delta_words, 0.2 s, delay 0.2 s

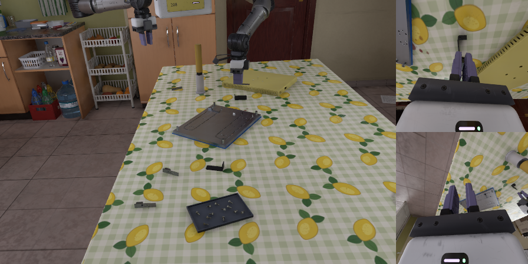R -243 292 1422, 1 100 0, 84 0 55, 18. L 155 482 1387, 0 100 -1, 30 1 95, 7. Base. Camera 571, -3 47 88, 100 6 0

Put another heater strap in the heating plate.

R left 1 near 1 L left 1 tipaway 0 close 7 B597473380
